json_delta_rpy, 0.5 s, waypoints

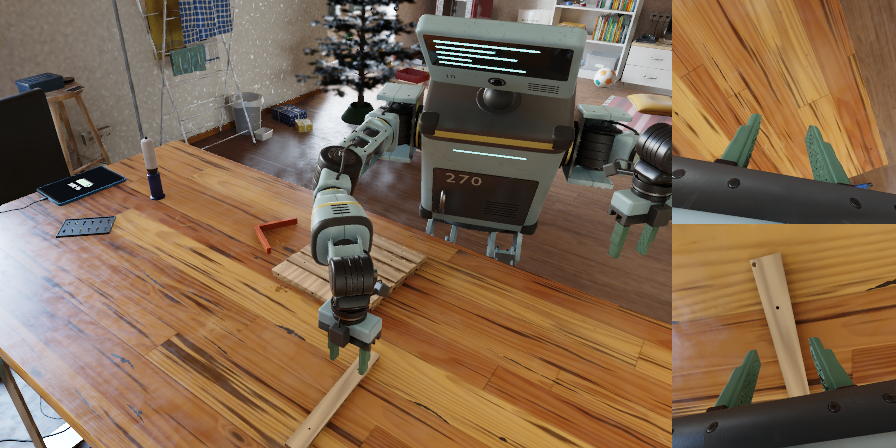R 684 -201 69, -1 0 -100, 28 96 0, 55. L 432 280 268, -1 0 -100, -49 87 0, 50. Base. Camera 1366 -21 818, -81 -25 -53, -30 96 1

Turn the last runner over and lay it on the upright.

{"right": {"position": {"x": 8.0, "y": -3.7, "z": -56.0}, "rotation": {"roll": -0.1, "pitch": -0.3, "yaw": 0.0}}, "left": {"position": {"x": -0.1, "y": 0.0, "z": 0.0}}, "base": {"forward": 0.0, "left": -0.3, "turn_left": 0.0}}
